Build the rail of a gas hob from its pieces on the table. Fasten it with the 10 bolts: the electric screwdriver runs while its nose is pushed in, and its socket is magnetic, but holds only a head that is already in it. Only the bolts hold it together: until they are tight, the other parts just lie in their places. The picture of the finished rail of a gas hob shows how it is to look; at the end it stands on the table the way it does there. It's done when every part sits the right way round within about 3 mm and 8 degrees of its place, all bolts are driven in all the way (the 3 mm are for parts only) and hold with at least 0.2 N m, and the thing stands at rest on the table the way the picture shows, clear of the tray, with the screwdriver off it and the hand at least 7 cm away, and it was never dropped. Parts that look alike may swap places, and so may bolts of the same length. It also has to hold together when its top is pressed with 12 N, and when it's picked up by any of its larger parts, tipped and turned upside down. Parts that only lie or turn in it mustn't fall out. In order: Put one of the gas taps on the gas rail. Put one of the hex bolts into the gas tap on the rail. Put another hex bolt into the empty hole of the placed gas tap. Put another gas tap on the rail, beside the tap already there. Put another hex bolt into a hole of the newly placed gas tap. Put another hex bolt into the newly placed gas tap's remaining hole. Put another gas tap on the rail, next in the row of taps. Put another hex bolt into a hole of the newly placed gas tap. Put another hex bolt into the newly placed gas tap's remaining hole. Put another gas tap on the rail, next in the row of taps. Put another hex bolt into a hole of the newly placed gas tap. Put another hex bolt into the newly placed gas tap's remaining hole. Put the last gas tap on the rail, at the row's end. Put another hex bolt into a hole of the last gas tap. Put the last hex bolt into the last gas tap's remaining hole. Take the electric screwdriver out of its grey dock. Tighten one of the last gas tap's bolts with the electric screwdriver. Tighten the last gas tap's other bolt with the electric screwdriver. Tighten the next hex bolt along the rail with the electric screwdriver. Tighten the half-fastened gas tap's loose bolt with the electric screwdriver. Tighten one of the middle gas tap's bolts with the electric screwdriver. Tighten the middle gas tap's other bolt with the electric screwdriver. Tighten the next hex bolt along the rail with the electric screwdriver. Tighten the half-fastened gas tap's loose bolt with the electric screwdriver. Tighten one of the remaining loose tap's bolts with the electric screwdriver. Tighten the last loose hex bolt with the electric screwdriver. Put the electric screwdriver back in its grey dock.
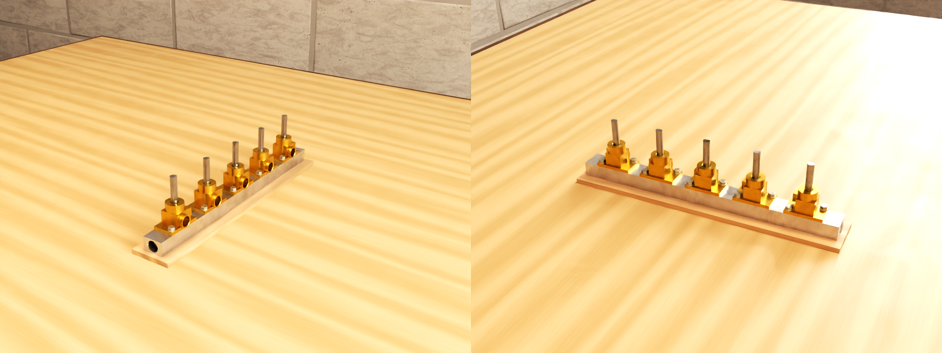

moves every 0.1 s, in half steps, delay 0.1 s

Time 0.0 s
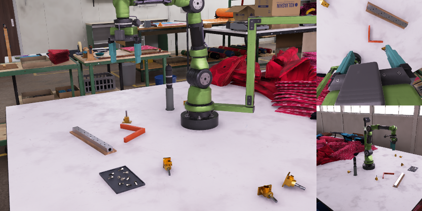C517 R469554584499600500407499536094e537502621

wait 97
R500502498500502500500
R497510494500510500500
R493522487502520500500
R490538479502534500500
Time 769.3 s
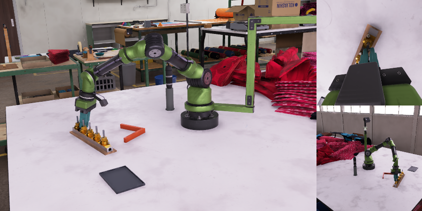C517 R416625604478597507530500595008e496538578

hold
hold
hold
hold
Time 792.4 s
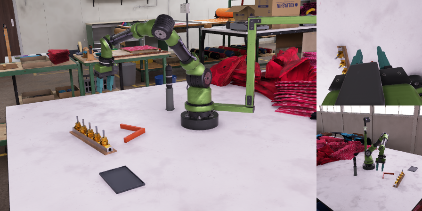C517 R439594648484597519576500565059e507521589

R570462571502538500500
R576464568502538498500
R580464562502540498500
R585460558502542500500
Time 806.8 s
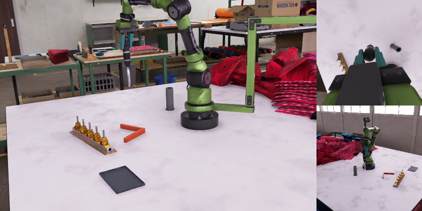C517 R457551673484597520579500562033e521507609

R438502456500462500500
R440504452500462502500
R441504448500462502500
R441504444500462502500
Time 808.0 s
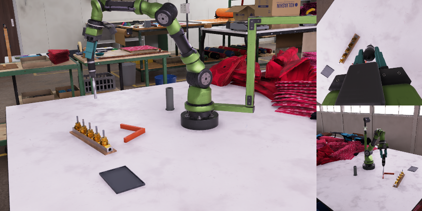C517 R421556635472596501505501600033e508513606

R461512422500462504500
R467512421500464504500
R473510425500468504500
R478510438500474502500
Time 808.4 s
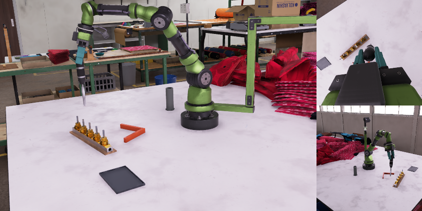C517 R413559618471595493478501597033e504516604

R486512458500482502500
R494516479
R499512494500498500500
R500504500
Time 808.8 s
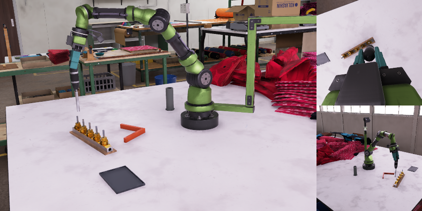C517 R410563610471595490467500595033e503517603

hold
hold
hold
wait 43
R496500500
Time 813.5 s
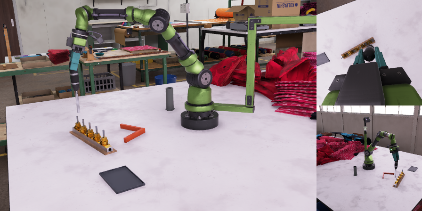C517 R410563611471595490467500595033e503517603

R488502497
R480506494
R475510494
R476514494
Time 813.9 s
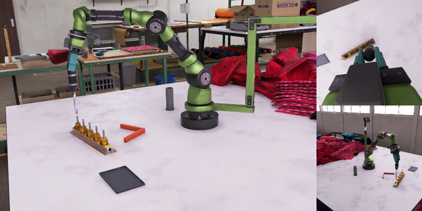C517 R406564610471595490467500595033e499520603

R486520495
R496522500
R502522500
R502520500
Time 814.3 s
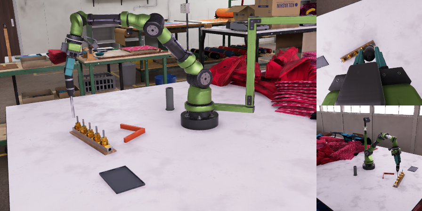C517 R405569609471595490467500595033e497521602

R500518502
R498514502
R500512500
R502508500
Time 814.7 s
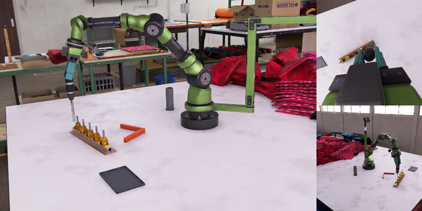C517 R404573609471595490467500595033e497521602

R502508500
R502508500e501502492
R500508500
R500506500
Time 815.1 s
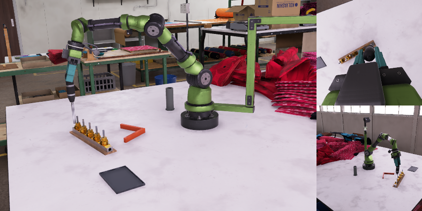C517 R405575609471595490467500595033e497522600

R500506500
R502506498
R502504498
R502502498
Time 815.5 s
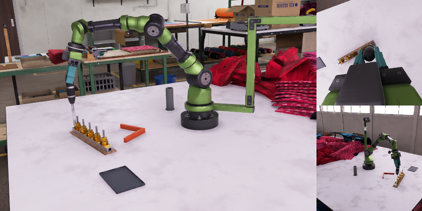C517 R405577609471595490467500595033e498522600

R502502498
hold
R500502500
R500502502
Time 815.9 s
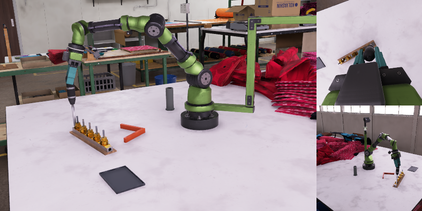C517 R405577609471595490467500594033e498522600

R500506502
R500508500
R500512500
R500512500
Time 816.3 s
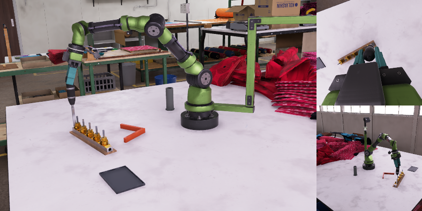C517 R405578609471595489467500594033e498522600

R500512502
R500512502
R500510500
R500510500
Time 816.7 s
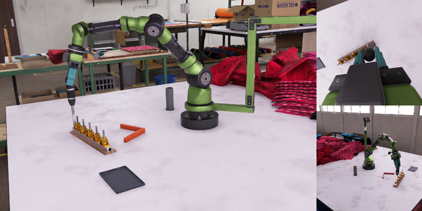C517 R405579609471595489467501595033e498522600

hold
R500510500
hold
R502510500
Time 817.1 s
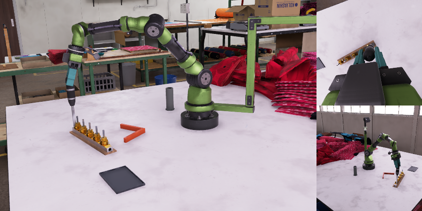C517 R405579609471595489467501595033e497522600

hold
R500510500
R500510500
R500512500
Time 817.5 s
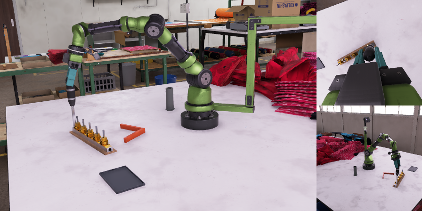C517 R405579609471595489467500595033e498522600

hold
hold
hold
R502512500
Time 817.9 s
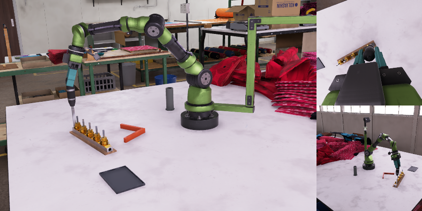C517 R405579609471595489467500594033e498522600

hold
hold
R500510500
R500512500
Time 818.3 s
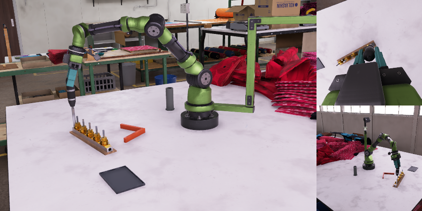C517 R405580609471595489467500594033e498522600

hold
hold
hold
hold
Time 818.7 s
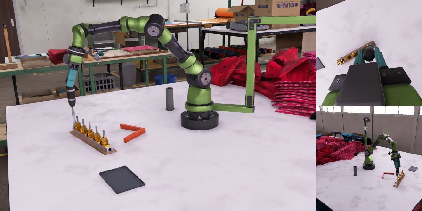C517 R405580609471595489467500594033e498522600

hold
hold
R500512500
hold
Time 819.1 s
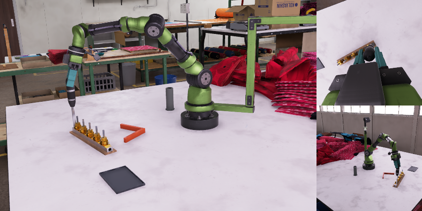C517 R405580609471595489467500594033e498522600

hold
hold
hold
hold
